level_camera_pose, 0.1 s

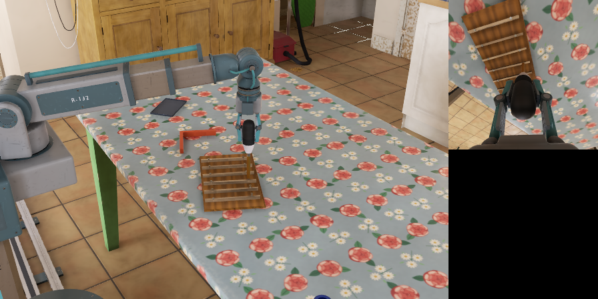R 59 740 1373, 0 100 0, 99 0 -13, 36. Base. Camera 914, -1 50 87, 100 2 0
R515685593500600500599500487036 B500500500

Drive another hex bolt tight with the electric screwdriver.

R515685593500600500596500473020
